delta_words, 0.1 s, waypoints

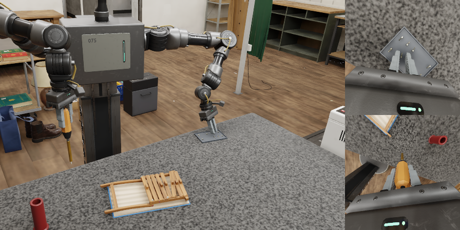R -343 527 977, 0 100 -1, -33 0 -94, 31. L 257 804 1466, 34 91 -24, -57 0 -82, 16. Base. Camera 829, 2 44 90, 100 -5 0

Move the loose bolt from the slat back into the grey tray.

R left 1 close 31 L left 3 up 25 tipaway 8 tipleft 12 B500500500
